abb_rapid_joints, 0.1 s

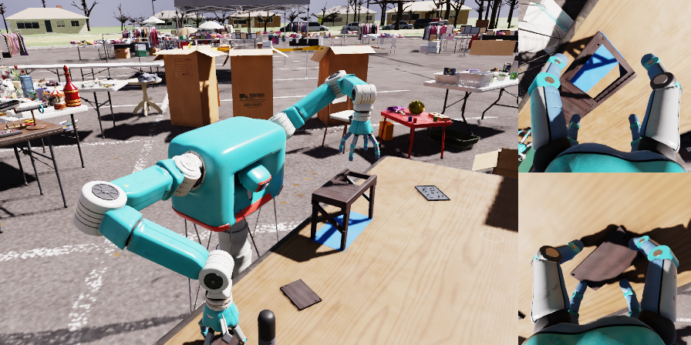R joints 59 97 -78 113 -89 63 24, 365 -476 16, 0 0 -100, -99 -11 0, 76, tips 0 -46 123, 50 0 123, 0 43 123, -50 0 123. L joints 124 83 -97 116 -60 89 143, 384 291 279, 0 0 -100, 2 100 0, 124, tips 0 69 123, 69 0 123, 0 -69 123, -69 0 123. Torso joints 349. Base. Camera 825 -938 722, -55 75 -38, 81 58 -2
T_ROB_R: MoveAbsJ [58.8,97.0,-77.9,113.3,-89.2,62.7,24.0], vmax, fine, tool0;
T_ROB_R: g_MoveTo 76.5;
T_ROB_R: Set_thumb [0.0,-46.5,123.2];
T_ROB_R: Set_index [50.4,0.0,122.7];
T_ROB_R: Set_middle [0.0,43.4,123.2];
T_ROB_R: Set_ring [-50.3,0.0,122.9];
T_ROB_L: MoveAbsJ [123.6,82.9,-97.1,116.1,-59.7,89.0,143.2], vmax, fine, tool0;
T_ROB_L: g_MoveTo 124.3;
T_ROB_L: Set_thumb [0.0,68.7,123.0];
T_ROB_L: Set_index [68.9,0.0,123.0];
T_ROB_L: Set_middle [0.0,-69.0,123.4];
T_ROB_L: Set_ring [-68.8,0.0,123.1];
Set_torso [348.6];
Set_base [0.0,0.0,0.0];

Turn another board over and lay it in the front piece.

T_ROB_R: g_MoveTo 80.3;
T_ROB_R: Set_thumb [0.0,-47.3,123.1];
T_ROB_R: Set_index [44.8,0.0,122.8];
T_ROB_R: Set_middle [0.0,47.2,123.2];
T_ROB_R: Set_ring [-44.7,0.0,122.9];
T_ROB_L: MoveAbsJ [123.6,82.8,-97.1,116.1,-59.7,89.0,143.2], vmax, fine, tool0;
T_ROB_L: Set_thumb [0.0,68.9,123.0];
T_ROB_L: Set_index [68.8,0.0,123.1];
T_ROB_L: Set_middle [0.0,-68.9,123.5];
T_ROB_L: Set_ring [-68.8,0.0,123.2];
Set_base [0.1,0.0,0.0];
